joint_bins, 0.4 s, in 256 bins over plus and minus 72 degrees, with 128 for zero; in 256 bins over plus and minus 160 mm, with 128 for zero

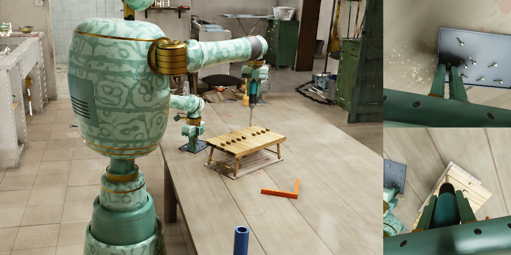R joints 99 17 -102 57 -112 99 -36, 597 -143 1033, 0 0 -100, 71 -71 0, 31. L joints 41 8 -69 82 70 -108 16, 387 10 775, 0 0 -100, 99 14 0, 9. Torso joints 380. Base. Camera -816 -1275 1507, 64 69 -34, 74 -67 2

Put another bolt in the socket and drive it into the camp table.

128 128 128 129 128 128 129 0 128 128 128 128 128 128 128 14 128 128 128 128
